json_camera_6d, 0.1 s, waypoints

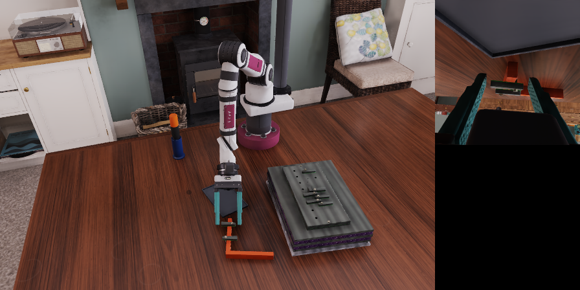R 33 231 1070, 0 97 -24, 100 -2 -6, 55. Camera 1604, -5 -81 -59
{"arm": {"position": [0.033, 0.231, 1.070], "rotation": [0.062, 0.238, 0.969, 0.998, -0.019, -0.059], "gripper": 0.055}}

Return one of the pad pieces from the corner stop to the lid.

{"arm": {"position": [0.032, 0.226, 1.067], "rotation": [0.062, 0.238, 0.969, 0.998, -0.020, -0.059], "gripper": 0.055}}
